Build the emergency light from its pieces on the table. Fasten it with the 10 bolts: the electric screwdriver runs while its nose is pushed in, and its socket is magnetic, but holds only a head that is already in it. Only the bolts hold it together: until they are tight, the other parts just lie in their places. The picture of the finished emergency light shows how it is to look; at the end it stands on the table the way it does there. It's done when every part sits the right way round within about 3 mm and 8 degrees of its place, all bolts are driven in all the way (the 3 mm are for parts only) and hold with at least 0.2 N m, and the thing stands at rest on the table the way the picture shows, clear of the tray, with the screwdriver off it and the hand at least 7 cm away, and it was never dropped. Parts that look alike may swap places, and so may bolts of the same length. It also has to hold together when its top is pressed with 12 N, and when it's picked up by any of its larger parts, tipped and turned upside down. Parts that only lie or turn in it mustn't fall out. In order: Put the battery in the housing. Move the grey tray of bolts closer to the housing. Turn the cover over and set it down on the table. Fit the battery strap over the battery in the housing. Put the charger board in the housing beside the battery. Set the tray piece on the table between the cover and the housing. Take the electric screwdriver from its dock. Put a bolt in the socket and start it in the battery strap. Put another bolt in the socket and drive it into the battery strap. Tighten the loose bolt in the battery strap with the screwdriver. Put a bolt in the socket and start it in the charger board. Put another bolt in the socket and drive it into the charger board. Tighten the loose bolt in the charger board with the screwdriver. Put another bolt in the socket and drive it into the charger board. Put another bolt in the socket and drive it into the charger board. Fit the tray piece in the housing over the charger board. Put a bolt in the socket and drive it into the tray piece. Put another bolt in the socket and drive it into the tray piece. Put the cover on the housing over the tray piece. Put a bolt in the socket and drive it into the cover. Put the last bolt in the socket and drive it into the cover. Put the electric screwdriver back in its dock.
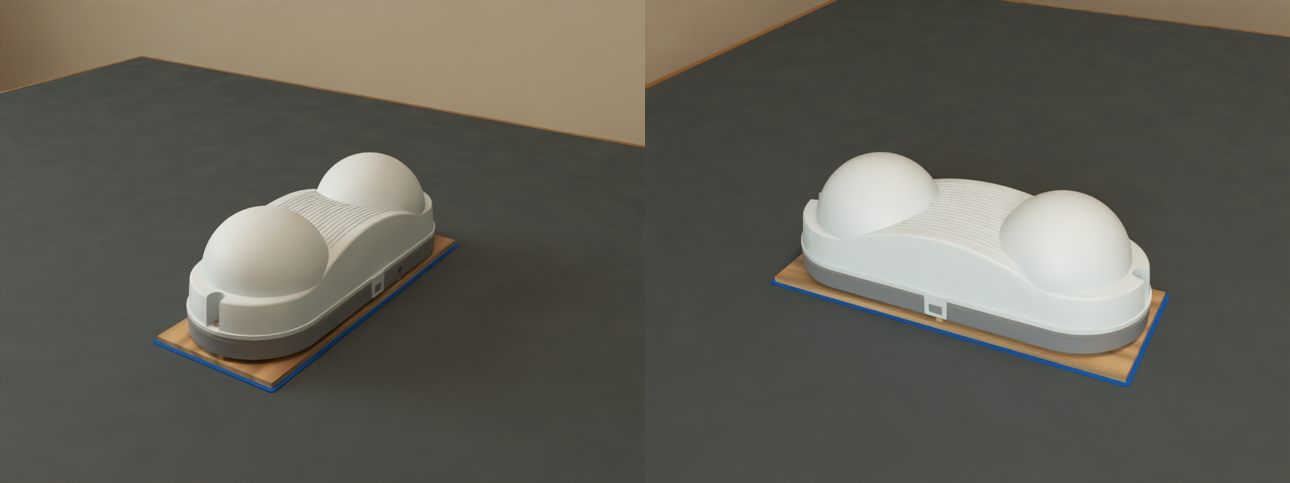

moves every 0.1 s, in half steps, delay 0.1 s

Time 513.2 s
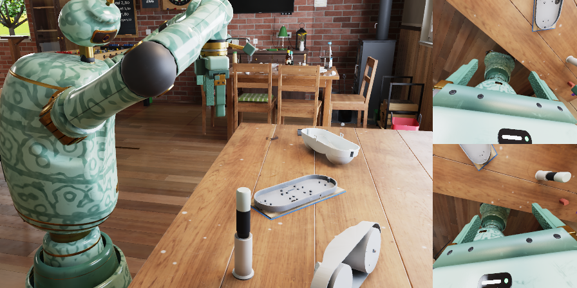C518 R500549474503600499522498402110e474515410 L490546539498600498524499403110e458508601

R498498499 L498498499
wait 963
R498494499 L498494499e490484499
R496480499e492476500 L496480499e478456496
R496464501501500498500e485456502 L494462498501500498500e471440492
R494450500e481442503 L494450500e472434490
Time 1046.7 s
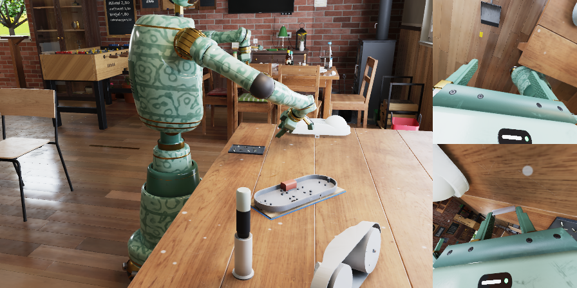C518 R568620658463573558477553419047e539553582 L541572763512599503494504400110e472522800

R508494488514474479500
R506496485512476479500
R506496487512476479500e499496496
R506496487514476479500
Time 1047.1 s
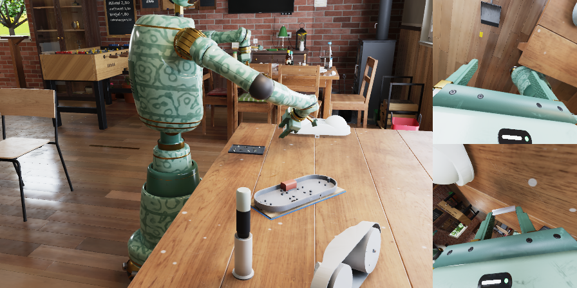C518 R570619655464573558498562422047e539554581 L541572763512599503494504400110e472522800

R508496488514474479500
R508496488514474481500
R507494490514476479500
R508494488514476479500
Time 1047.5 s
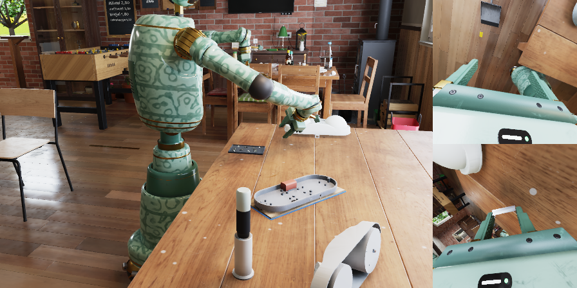C518 R572618653464572559523568431047e538554581 L541572763512599503494504400110e472522800

R508492488514476479500
R505494489514474479500
R507494490512474479500
R508496488512476479500
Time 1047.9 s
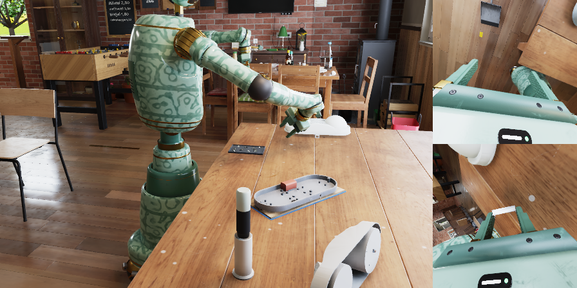C518 R573617650464571560546570445047e538554580 L541572763512599503494504400110e472522800

R508494488514476479500
R506496487514476479500
R508494488514474479500
R508496488514474479500
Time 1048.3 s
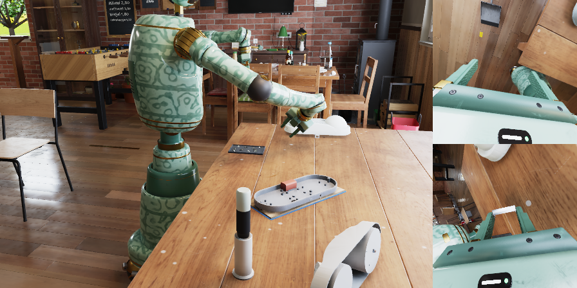C518 R575616647464571561565565462047e537555580 L541572763512599503494504400110e472522800

R508494488514476479500
R508494488514476479500
R508494488514474479500
R507494490514476479500
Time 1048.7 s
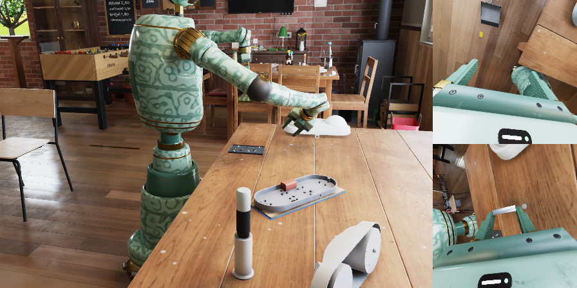C518 R577615645464570562580557483047e537555580 L541572763512599503494504400110e472522800

R508494488512476479500
R506496485512476479500
R506496487514476479500
R508496488514476479500
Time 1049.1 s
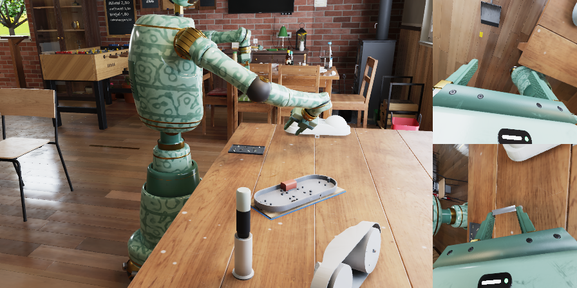C518 R579614642463569562591542506047e537556580 L541572763512599503494504400110e472522800

R508494486514474479500
R508494486514474479500
R508494486514476479500
R506494487512476479500
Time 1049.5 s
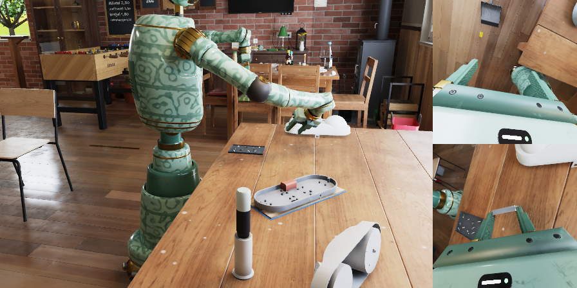C518 R581613639462569562593528525047e537556581 L541572763512599503494504400110e472522800

R506494487512476479500
R508494488514476479500
R508496488514476479500
R505496489512478480500
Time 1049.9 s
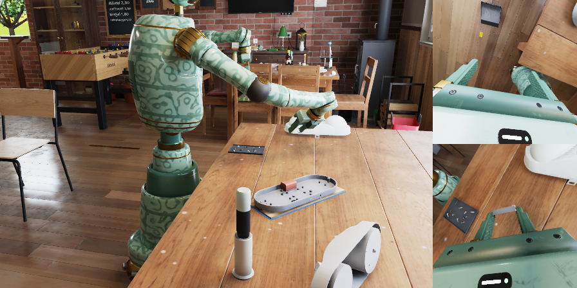C518 R583612637462568563589510544047e537557581 L541572763512599503494504400110e472522800

R504496493508484486500
R502496494507488491500
R501498496504494495500e503494497
R501498498
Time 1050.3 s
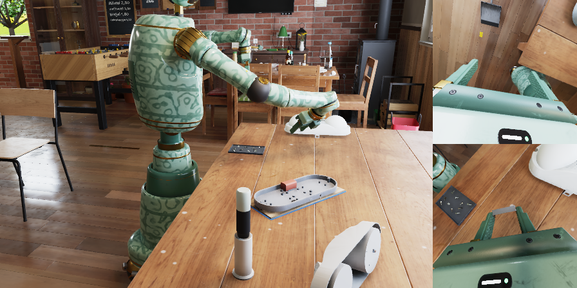C518 R583612635461568562584498554047e537557582 L541572763512599503494504400110e472522800

hold
hold
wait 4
B499498500
B497494500
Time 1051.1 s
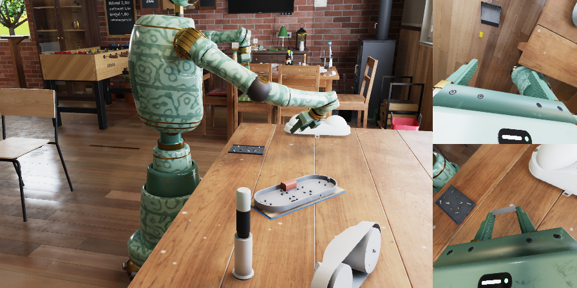C518 R584611635462568562584498554047e537556581 L541572763512599503494504400110e472522800

B494490500
B491485499
B489480499
B486475500
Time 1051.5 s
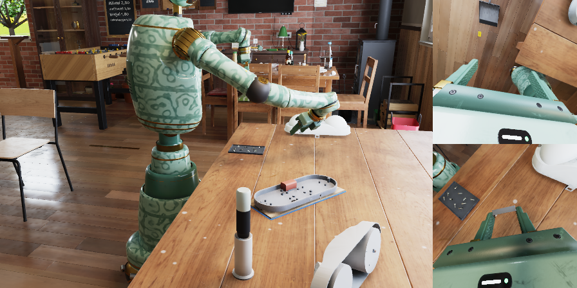C518 R582611629462568562584498554047e536556576 L540572757512599503494504400110e471522795

B484471499
B482468499
B480465499
B478461499
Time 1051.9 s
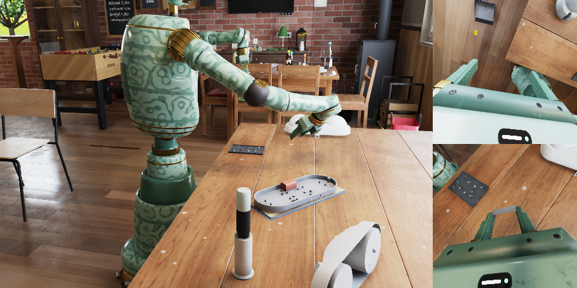C518 R579612614462568562584498554047e533556562 L537572742512599503494504400110e469522781

B476458499
B475457499
B474455498
B474454498
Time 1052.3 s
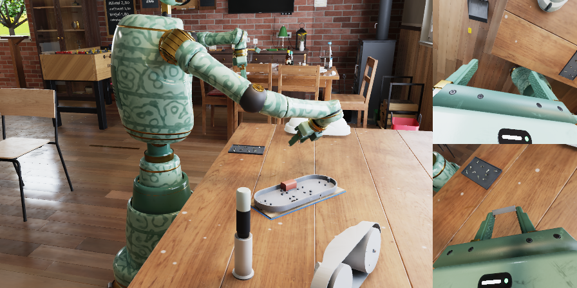C518 R574611590462568563585498553047e527556536 L533572719512599503493504400110e464522756

B474454499
B474454499
B473453499
B474454499
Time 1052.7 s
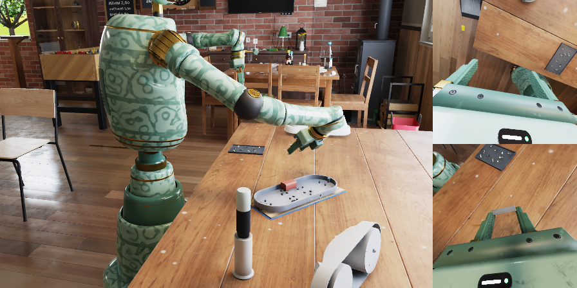C518 R570612570462568563585498553047e523556519 L529572699512599503493504400110e460522739

B475456499
B476458498
B477460498
B480464499
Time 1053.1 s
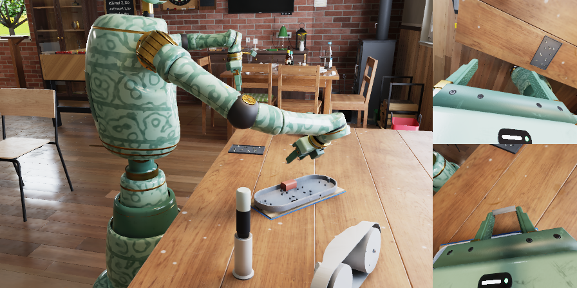C518 R565612548463568563585498553047e518556497 L525572677512599503493504400110e456522717

B481467500
B483471499
B486475499
B488479499
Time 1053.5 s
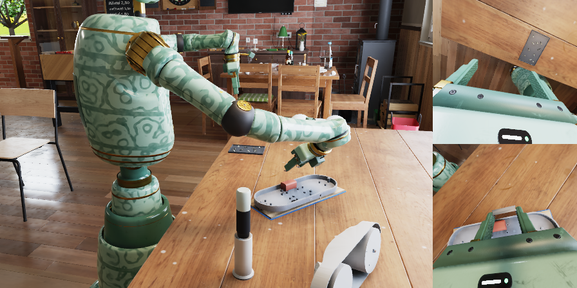C518 R561611533463568563585498552047e514556481 L521572661512599503492504400110e453522701

B491483500
B494488500
B496494500
hold
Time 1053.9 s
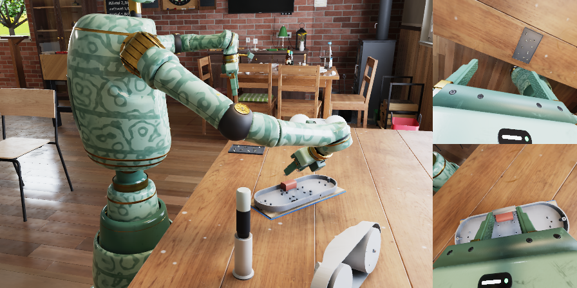C518 R560612525463568563585498552047e513556473 L520572654512599503492504400110e451522693

hold
hold
hold
hold
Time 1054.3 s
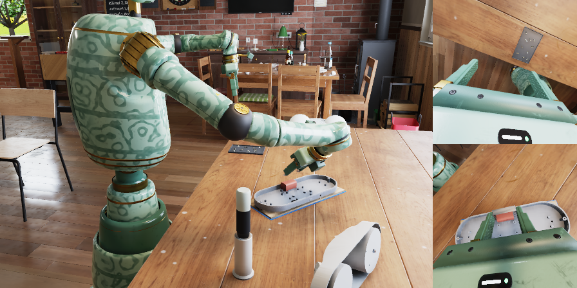C518 R560612525463568563585498552047e512556472 L520572654512599503492504400110e451522692

hold
hold
hold
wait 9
R498502499
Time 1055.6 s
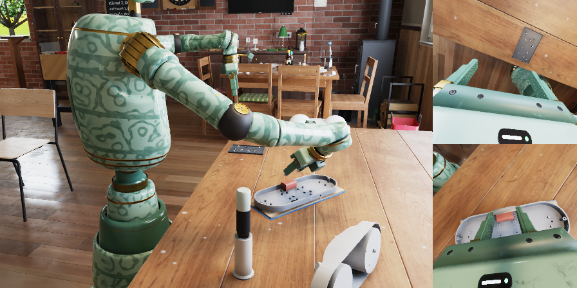C518 R560611525463568563585498552047e512556472 L520572654512599503492504400110e451522692

R494508500
R491514502
R489516501
R491512502501498498500
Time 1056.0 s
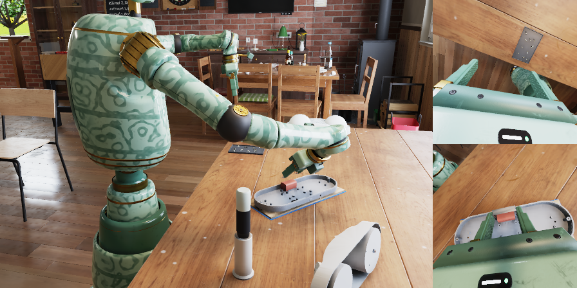C518 R558614526463568563585498553047e511557472 L520572654512599503492504400110e451522692

hold
R498500499500500500500
hold
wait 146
R500502500
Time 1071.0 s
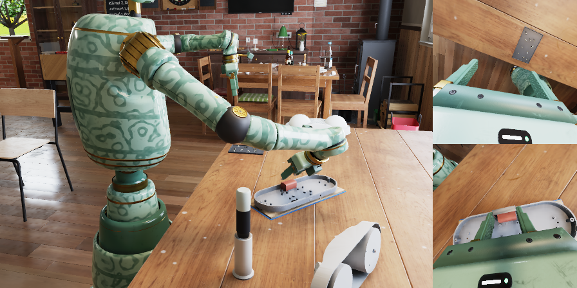C518 R557615526463568563585498553047e511558472 L520572654512599503492504400110e451522692

R500504500
R499506502
R499510502
R498512499
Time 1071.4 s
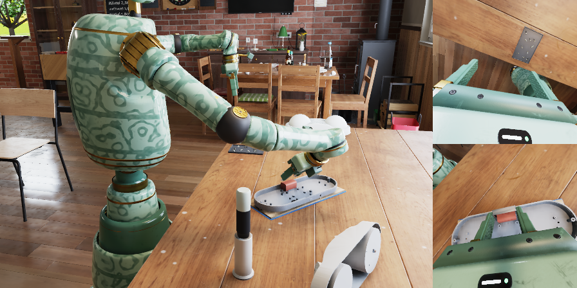C518 R558616526463568563585498553047e511558472 L520572654512599503492504400110e451522692

R498510499
hold
R500500500500498500500
hold
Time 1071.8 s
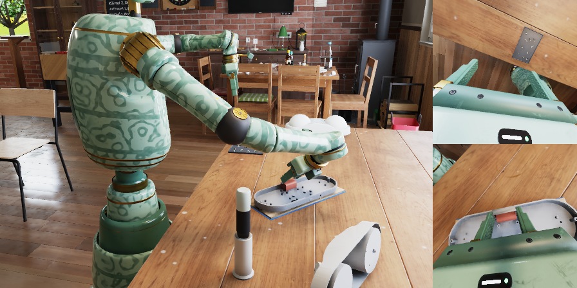C518 R557618526463568563585498553047e511559474 L520572654512599503492504400110e451522692

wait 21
R498500499
hold
hold
hold
hold
hold
hold
hold
hold
hold
hold
hold
hold
hold
hold
hold
hold
hold
hold
hold
hold
R500500500
R500504500
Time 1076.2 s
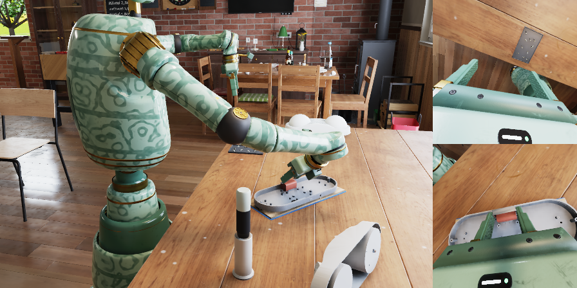C518 R557618526462568562584498554047e511559474 L520572654512599503492504400110e451522692

R500506500
R498506499
hold
hold
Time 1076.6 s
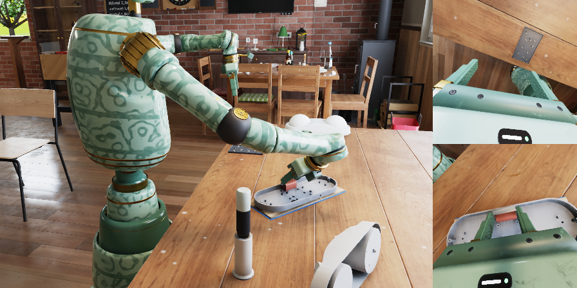C518 R557620526462568563584498554047e511559475 L520572654512599503492504400110e451522692

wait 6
R500500500
R500504500
R498508499
R498512499
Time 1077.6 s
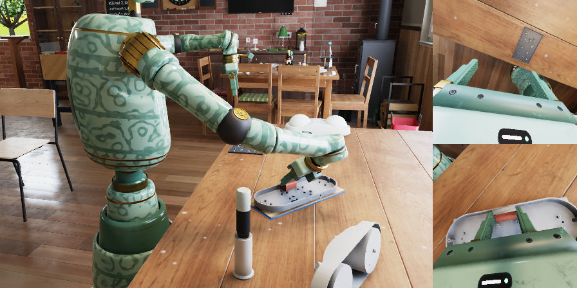C518 R557620526462568563584498554047e511559475 L520572654512599503492504400110e451522692

R498514499
R500514500
R500512500
R499508502
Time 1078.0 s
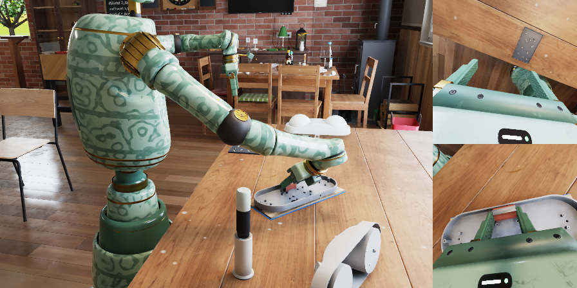C518 R557623526462568563584498554047e511561477 L520572654512599503492504400110e451522692

R498504499
hold
hold
hold
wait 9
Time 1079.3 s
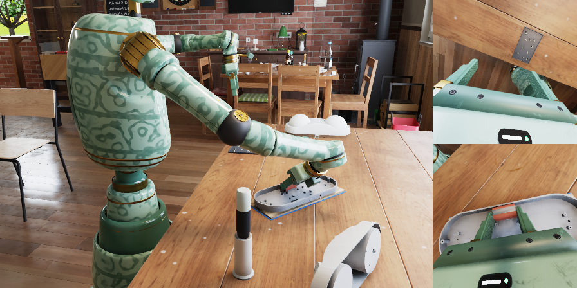C518 R557624526462568562584498554047e511561477 L520572654512599503492504400110e451522692

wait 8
R500498500500500500514
R500498500500500500508
hold
hold
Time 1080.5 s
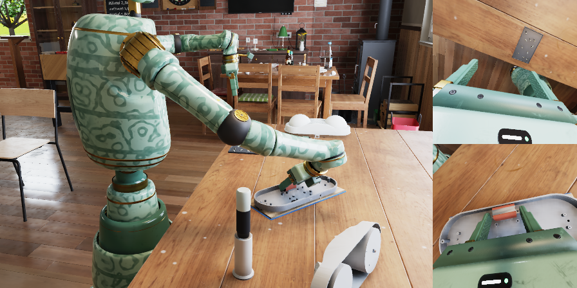C518 R557624526462568562584498554055e512561477 L520572654512599503492504400110e451522692

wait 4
R501496498
R503490490
R506482485
R513474477
